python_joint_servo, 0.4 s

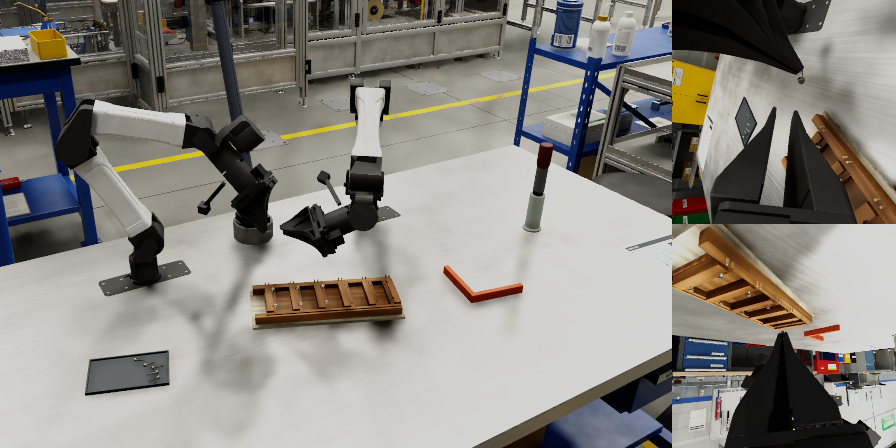R joints 71 -28 131 38 111 13, 192 -67 132, 52 45 -72, -73 67 -12, 2. L joints 35 15 109 33 25 42, 243 -31 146, -39 -83 -40, -11 47 -88, 15. Camera 1417 -640 873, -75 47 -48, 52 85 2
right.servo_j([1.245, -0.496, 2.285, 0.667, 1.932, 0.235])
right.gripper.move(0.002)
left.servo_j([0.612, 0.267, 1.907, 0.584, 0.441, 0.725])
left.gripper.move(0.015)

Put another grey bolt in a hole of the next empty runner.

right.servo_j([1.247, -0.496, 2.285, 0.667, 1.935, 0.238])
right.gripper.move(0.000)
left.servo_j([0.663, 0.267, 1.947, 0.429, 0.466, 0.845])
